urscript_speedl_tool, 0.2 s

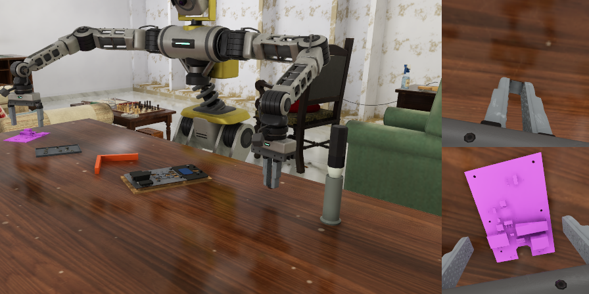R -759 378 1599, 0 100 -1, -98 1 22, 110. L 138 388 1015, 0 100 0, -68 0 74, 16. Base. Camera 1194, 0 28 96, 100 -2 0

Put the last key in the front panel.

speedl(in_tool([0.000, 0.000, 0.000, 0.00, 0.00, 0.00]), a=5) # right
rq_move(0) # right
speedl(in_tool([0.052, 0.123, -0.080, 0.00, 0.01, 0.12]), a=5) # left
rq_move(231) # left
set_base([0.000, 0.000, 0.00])
